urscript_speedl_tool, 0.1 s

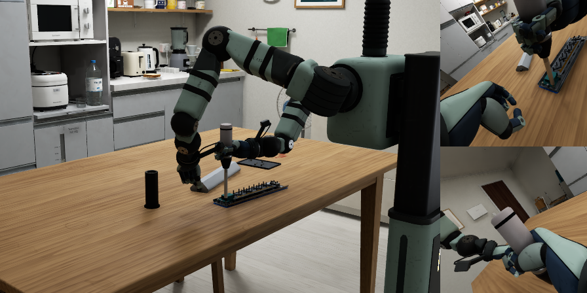R 5 381 1591, -37 0 -93, -93 -3 37, 0, tips 12 41 100, 18 42 103, 4 30 97, -10 37 99. L -61 485 1562, 29 95 13, 42 0 -91, 2, tips 15 -28 90, 15 -50 91, 5 -37 62, -9 -34 55. Base. Camera 1326, 0 23 97, 100 -1 0

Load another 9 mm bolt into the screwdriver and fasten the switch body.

speedl(in_tool([0.096, 0.002, -0.004, 0.00, 0.00, 0.00]), a=5) # right
rq_move(255) # right
set_thumb([0.000, 0.000, 0.000]) # right
set_index([0.000, 0.000, 0.000]) # right
set_middle([0.000, 0.000, 0.000]) # right
set_ring([0.000, 0.000, 0.000]) # right
speedl(in_tool([0.000, 0.000, 0.000, 0.00, 0.00, 0.00]), a=5) # left
rq_move(248) # left
set_thumb([0.000, 0.000, 0.000]) # left
set_index([0.000, 0.000, 0.000]) # left
set_middle([0.000, 0.000, 0.000]) # left
set_ring([0.000, 0.000, 0.000]) # left
set_base([0.000, 0.000, 0.00])
